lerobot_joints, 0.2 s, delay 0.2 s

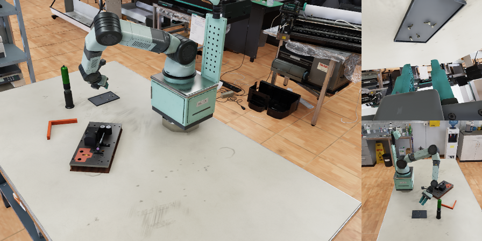R joints 5 64 -41 115 -16 28 -50, 204 -393 112, -57 -46 -68, 57 -82 8, 29. Camera 1001 1020 933, -59 -60 -54, -74 68 5
{"j1.pos": 5.1, "j2.pos": 63.6, "j3.pos": -41.5, "j4.pos": 114.6, "j5.pos": -16.4, "j6.pos": 27.8, "j7.pos": -49.8, "grip.pos": 31}

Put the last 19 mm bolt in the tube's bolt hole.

{"j1.pos": 10.1, "j2.pos": 74.0, "j3.pos": -42.1, "j4.pos": 111.0, "j5.pos": -16.5, "j6.pos": 28.8, "j7.pos": -48.8, "grip.pos": 31}
